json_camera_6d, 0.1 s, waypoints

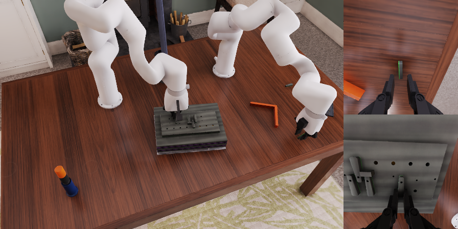R 17 -6 1291, -1 64 77, -99 10 -10, 11. L 596 85 1308, 0 64 77, 46 68 -56, 26. Camera 1861, 1 -64 -77
{"right": {"position": [0.017, -0.006, 1.291], "rotation": [0.134, 0.764, -0.631, -0.991, 0.095, -0.096], "gripper": 0.011}, "left": {"position": [0.596, 0.085, 1.308], "rotation": [0.886, -0.355, 0.297, 0.463, 0.684, -0.563], "gripper": 0.026}}

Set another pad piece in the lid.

{"right": {"position": [0.017, -0.006, 1.291], "rotation": [0.135, 0.764, -0.631, -0.991, 0.095, -0.096], "gripper": 0.016}, "left": {"position": [0.596, 0.085, 1.307], "rotation": [0.890, -0.346, 0.297, 0.456, 0.686, -0.567], "gripper": 0.026}}
